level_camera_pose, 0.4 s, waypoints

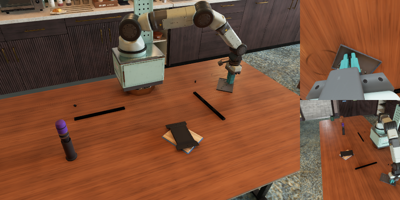R 506 727 1180, 0 100 0, 25 0 -97, 11. Camera 1505, 0 59 80, 100 1 0
R627682545500600500525500403011

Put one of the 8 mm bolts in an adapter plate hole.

R627683545
